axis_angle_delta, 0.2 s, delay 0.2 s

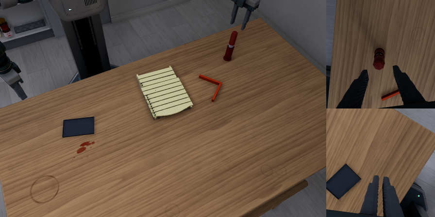R 484 -398 218, 0 0 -100, -94 -35 0, 10. L 531 678 249, 0 0 -100, 95 32 0, 55. Base. Camera 1363 -197 1133, -50 27 -82, 46 89 2

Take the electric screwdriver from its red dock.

right position: 0.0 0.0 0.0; rotation: 0.98 -0.21 0.05 0.1; gripper: 1.0
left position: -0.3 0.4 -2.9; rotation: 0.00 0.01 1.00 13.5; gripper: 5.1
base: 0.0 0.0 0.0
